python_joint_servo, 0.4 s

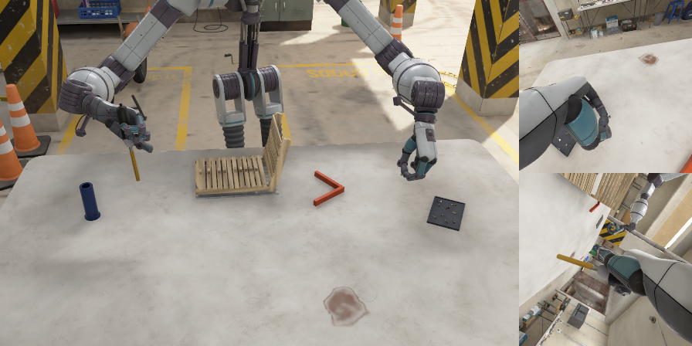R joints -12 38 41 104 -66 58 26, 524 -615 315, 99 -9 -12, 9 99 -7, 0, tips 84 117 98, 32 65 105, 7 54 91. L joints 47 31 -40 85 49 -67 31, 759 140 132, -19 -31 -93, -98 11 16, 0, tips 25 -50 133, 28 -66 135, 9 -55 82. Torso joints 561. Base. Camera 1711 -815 966, -75 37 -54, 44 90 0
right.servo_j([-0.216, 0.670, 0.722, 1.820, -1.150, 1.018, 0.461])
right.gripper.move(0.000)
right.move_thumb(0.084, 0.117, 0.098)
right.move_index(0.032, 0.065, 0.105)
right.move_middle(0.007, 0.054, 0.091)
left.servo_j([0.828, 0.548, -0.696, 1.483, 0.857, -1.167, 0.549])
left.gripper.move(0.000)
left.move_thumb(0.025, -0.050, 0.133)
left.move_index(0.028, -0.066, 0.135)
left.move_middle(0.009, -0.055, 0.082)
torso.move(0.561)
base.move(0.000, 0.000, 0.000)

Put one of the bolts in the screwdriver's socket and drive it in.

right.servo_j([-0.084, 0.666, 0.603, 1.776, -1.057, 1.189, 0.250])
right.move_thumb(0.083, 0.118, 0.098)
right.move_index(0.032, 0.063, 0.101)
right.move_middle(0.007, 0.055, 0.087)
left.servo_j([0.836, 0.510, -0.667, 1.513, 1.071, -1.215, 0.434])
left.move_thumb(0.025, -0.052, 0.132)
left.move_index(0.028, -0.062, 0.133)
